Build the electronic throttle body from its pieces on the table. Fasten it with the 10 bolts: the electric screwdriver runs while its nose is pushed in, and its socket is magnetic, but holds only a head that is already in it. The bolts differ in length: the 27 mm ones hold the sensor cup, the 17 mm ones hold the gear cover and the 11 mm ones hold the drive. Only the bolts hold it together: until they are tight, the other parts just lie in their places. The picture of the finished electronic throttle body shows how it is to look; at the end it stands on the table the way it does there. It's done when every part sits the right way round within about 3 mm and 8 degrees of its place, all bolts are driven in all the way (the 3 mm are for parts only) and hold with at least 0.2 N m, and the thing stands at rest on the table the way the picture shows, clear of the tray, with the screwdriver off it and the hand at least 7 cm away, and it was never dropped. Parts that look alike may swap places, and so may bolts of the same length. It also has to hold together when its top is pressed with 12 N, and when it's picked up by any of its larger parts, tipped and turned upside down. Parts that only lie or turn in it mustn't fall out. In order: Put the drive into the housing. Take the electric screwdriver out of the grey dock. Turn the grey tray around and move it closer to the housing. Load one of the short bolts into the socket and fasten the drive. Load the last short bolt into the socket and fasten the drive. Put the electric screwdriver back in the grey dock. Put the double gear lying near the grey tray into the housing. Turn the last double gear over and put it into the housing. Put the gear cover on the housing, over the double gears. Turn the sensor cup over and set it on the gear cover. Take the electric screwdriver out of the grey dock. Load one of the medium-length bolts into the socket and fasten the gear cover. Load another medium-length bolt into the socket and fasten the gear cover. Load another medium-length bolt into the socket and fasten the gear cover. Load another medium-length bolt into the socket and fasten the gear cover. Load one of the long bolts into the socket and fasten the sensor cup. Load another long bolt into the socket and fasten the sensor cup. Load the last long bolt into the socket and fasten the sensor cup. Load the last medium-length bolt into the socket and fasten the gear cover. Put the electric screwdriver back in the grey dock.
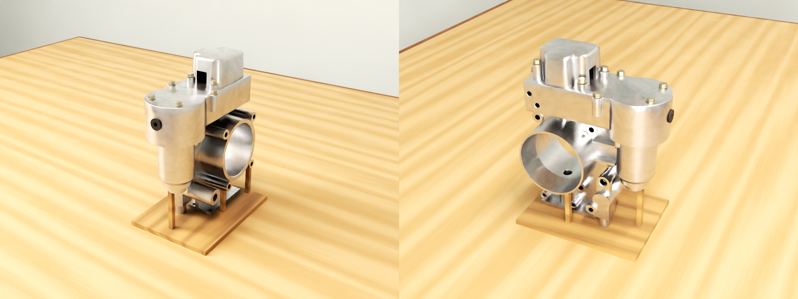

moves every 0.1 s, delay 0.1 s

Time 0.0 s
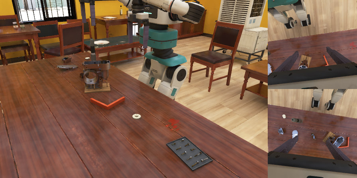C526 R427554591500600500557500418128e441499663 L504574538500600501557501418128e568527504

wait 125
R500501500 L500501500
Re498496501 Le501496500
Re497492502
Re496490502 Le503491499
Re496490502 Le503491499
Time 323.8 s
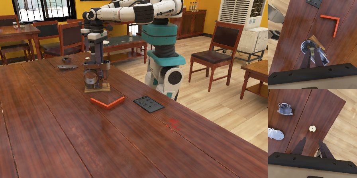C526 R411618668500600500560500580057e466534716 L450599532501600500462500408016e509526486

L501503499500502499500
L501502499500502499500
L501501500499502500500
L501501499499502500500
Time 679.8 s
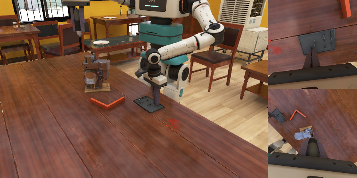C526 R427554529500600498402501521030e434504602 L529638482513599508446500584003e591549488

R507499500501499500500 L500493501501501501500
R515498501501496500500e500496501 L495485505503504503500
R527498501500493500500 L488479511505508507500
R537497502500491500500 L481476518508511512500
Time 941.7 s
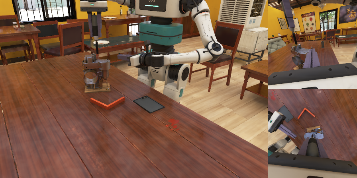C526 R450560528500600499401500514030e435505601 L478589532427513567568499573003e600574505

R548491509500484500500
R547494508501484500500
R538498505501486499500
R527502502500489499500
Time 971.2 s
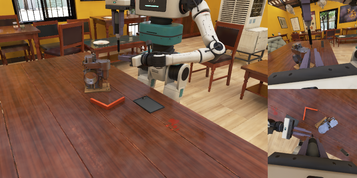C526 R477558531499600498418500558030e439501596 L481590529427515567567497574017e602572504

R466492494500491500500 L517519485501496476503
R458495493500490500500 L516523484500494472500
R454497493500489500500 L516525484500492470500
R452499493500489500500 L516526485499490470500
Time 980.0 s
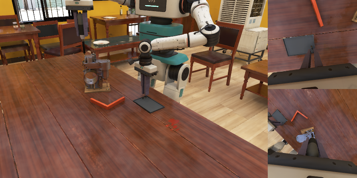C526 R431559525500600498402501522030e436506599 L515632499503600502441500580013e586550489

R499505500 L501512497500503500500
R500503501 L502510499500502500500
R501501501 L502506500
R501500500 L501503499
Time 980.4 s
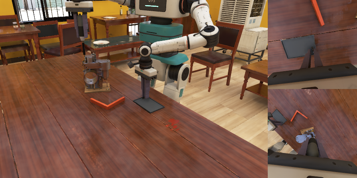C526 R431561525500600499402501522030e435507599 L515636498503600502444500583013e586552489

L501501498
R500500500 L501501498500501500500
hold
L501502499
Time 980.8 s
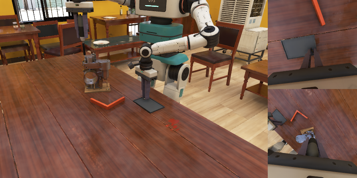C526 R431561525500600499402501522030e435507599 L515637498503600502445500583013e586552489

L501503500
L501503500
hold
hold
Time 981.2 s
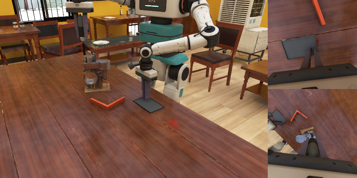C526 R431562525500600498402501522030e435507600 L515638497503600502445500583013e586552489

hold
hold
hold
hold
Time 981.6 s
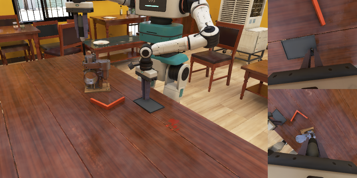C526 R431562525500600498402501522030e435507600 L515638497503600502445499583013e586552489

hold
hold
hold
hold
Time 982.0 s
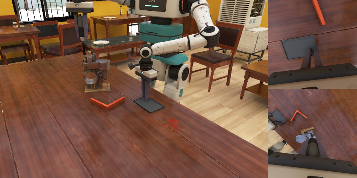C526 R431562525500600498402501522030e435507600 L515638497503600502445499583013e586552489

hold
R500502500
R500505499
R500506499
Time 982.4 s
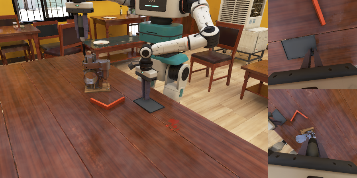C526 R431562525500600498402501522030e435507600 L516638497503600502445500583013e586552489

R500506500 L500501500
R500505500
R500503499
R500502499
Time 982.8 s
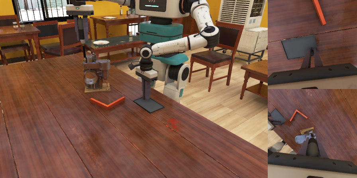C526 R431565525500600499402501522030e435509600 L516638497503600502445500583013e586552490

R500502499
hold
hold
hold
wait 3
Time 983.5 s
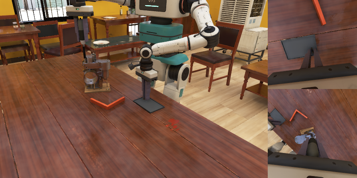C526 R431566525501600499402501522030e435509599 L516638497503600502445500583013e586552490

hold
hold
hold
hold
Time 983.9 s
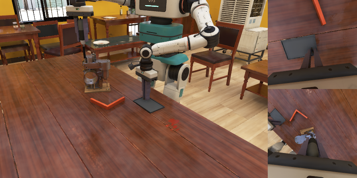C526 R431566525500600499402501522030e435509599 L516638497503600502445500583013e586552490

hold
hold
R500499500
hold
hold
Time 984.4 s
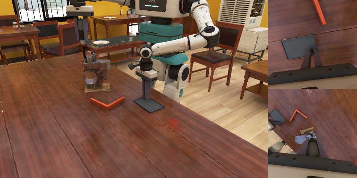C526 R431566525500600499402501522030e435509600 L516638497503600502445500583013e586552490

hold
hold
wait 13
L500501500500500500487
R500500499
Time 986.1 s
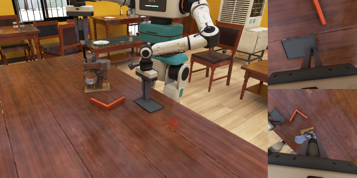C526 R431566525501600499402501522030e435509600 L516638497503600502445500583013e586552490

R500502500 L501501501
R500504500
R499504500
R499505499499500500500
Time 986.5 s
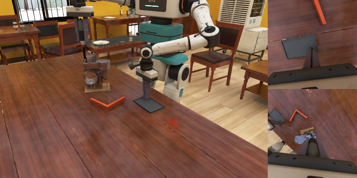C526 R431567525500600499402501522030e435510600 L516638497503600502445500583003e587552490

R499505499
hold
hold
hold
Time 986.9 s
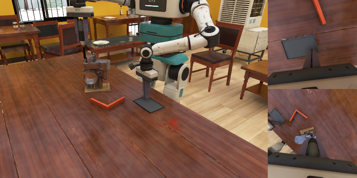C526 R431567525501600498402501522030e434510600 L516638497503600502445500583003e587552490

R499504499
R500504499 L500500500
L500499500
R500504499 L499494501501501501500
